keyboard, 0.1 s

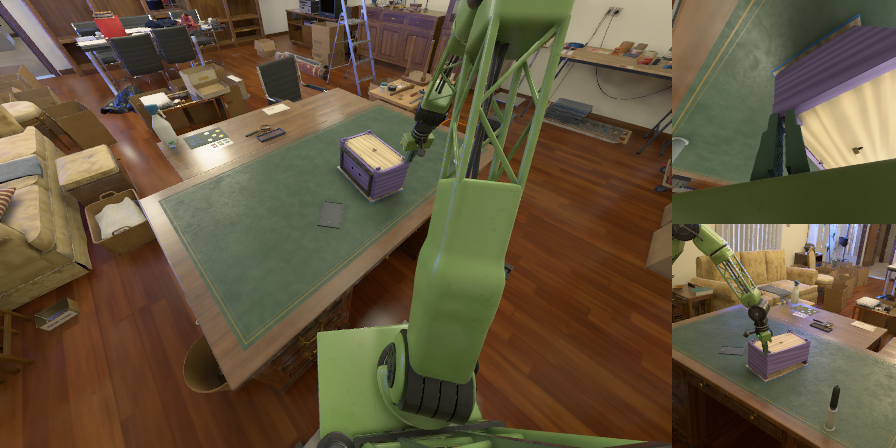R 311 573 832, -5 98 20, -98 0 -22, 6. Base. Head -5 50. Camera 737, 0 77 64, 100 0 0

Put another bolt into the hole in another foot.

> z15
